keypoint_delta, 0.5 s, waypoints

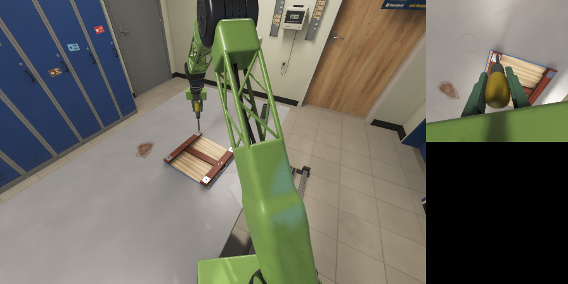R -91 550 887, 0 100 4, 100 0 -5, 34. Base. Head -5 42. Camera 748, 0 67 74, 100 0 0

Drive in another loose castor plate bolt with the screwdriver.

R500498506512500479480500520 B500500500 E501500
